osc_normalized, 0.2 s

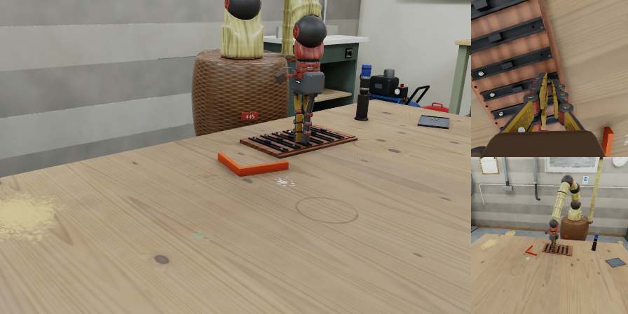R 587 72 38, 0 0 -100, 97 22 0, 7. Base. Camera 1772 -334 389, -93 17 -32, 17 98 2

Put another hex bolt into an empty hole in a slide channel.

[-0.002, 0.000, -0.007, 0.000, 0.000, 0.000, 0.90, 0.000, 0.000, 0.000]
